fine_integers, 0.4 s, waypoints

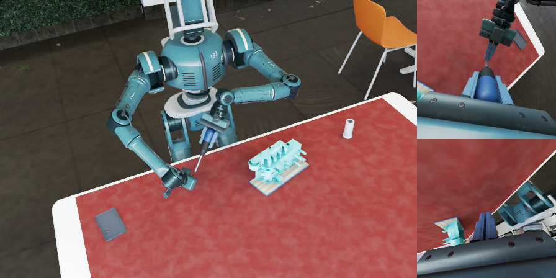R 432 -191 137, -51 47 -72, -79 -58 18, 2. L 391 -95 269, 21 -52 -82, -73 -65 23, 34. Base. Camera 1615 -470 1454, -71 22 -67, 36 93 -7
43195,-19105,13697,-24139,13282,10782,187,39148,-9470,26911,24557,-10020,5735,3421,0,0,0

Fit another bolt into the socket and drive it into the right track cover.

43178,-18579,14378,-23949,13380,10631,0,39128,-9454,27008,24557,-10015,5727,2470,-1,8,0
